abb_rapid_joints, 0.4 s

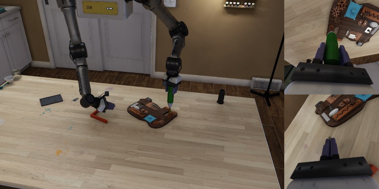R joints 4 -9 -22 43 54 -77 62, 210 69 814, -51 71 -49, 85 50 -15, 2. L joints -38 32 13 114 34 -80 -25, 189 441 971, 0 0 -100, -46 -89 0, 37. Torso joints 717. Base. Camera 1520 552 1780, -83 -18 -53, -21 98 0
T_ROB_R: MoveAbsJ [4.1,-8.7,-21.6,43.3,53.6,-77.0,61.8], vmax, fine, tool0;
T_ROB_R: g_MoveTo 1.6;
T_ROB_L: MoveAbsJ [-37.5,31.6,13.2,114.3,33.8,-79.8,-25.2], vmax, fine, tool0;
T_ROB_L: g_MoveTo 36.8;
Set_torso [717.0];
Set_base [0.0,0.0,0.0];

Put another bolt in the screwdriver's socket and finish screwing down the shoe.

T_ROB_R: MoveAbsJ [4.2,-8.8,-21.7,43.1,53.6,-76.9,61.7], vmax, fine, tool0;
T_ROB_R: g_MoveTo 0.3;
T_ROB_L: MoveAbsJ [-38.8,27.8,8.3,119.4,18.5,-79.9,-19.1], vmax, fine, tool0;
T_ROB_L: g_MoveTo 0.0;
